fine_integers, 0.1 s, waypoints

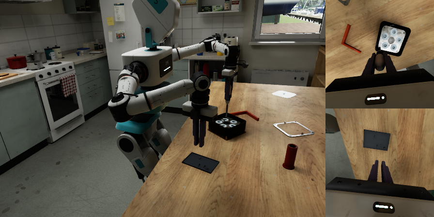R 421 -392 162, 0 0 -100, 96 -26 0, 12. L 481 110 191, -1 0 -100, -26 -97 0, 29. Base. Camera 588 -1168 650, -35 85 -39, 93 36 -5
42149,-39244,16176,-24955,-19050,3,1242,48090,11004,19087,31112,-4119,-165,2911,0,0,0

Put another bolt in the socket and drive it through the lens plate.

42218,-39189,16127,-24896,-18999,-194,1242,48084,11003,19187,31130,-4136,-131,25,-1,-1,5
